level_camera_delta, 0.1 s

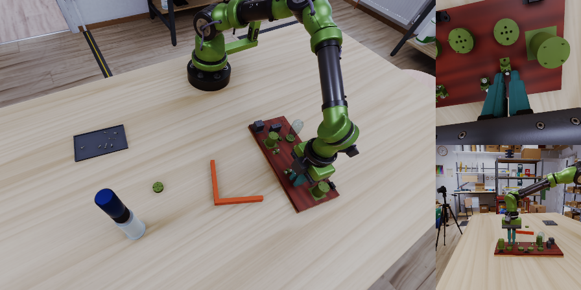R 260 553 272, 0 100 0, 36 0 -93, 10. Camera 588, 6 83 56, 100 -7 0

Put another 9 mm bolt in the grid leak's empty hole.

R500497500500500500501
